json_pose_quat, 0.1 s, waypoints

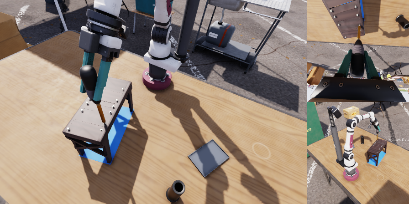R 481 48 342, 50 -2 -87, 4 100 0, 34. Camera 645 293 619, -59 -28 -76, -49 87 7
{"arm": {"position": [0.481, 0.048, 0.342], "rotation": [0.259, 0.021, 0.966, -0.006], "gripper": 0.034}}

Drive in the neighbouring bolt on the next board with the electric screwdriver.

{"arm": {"position": [0.480, 0.049, 0.335], "rotation": [0.262, 0.022, 0.965, -0.004], "gripper": 0.000}}
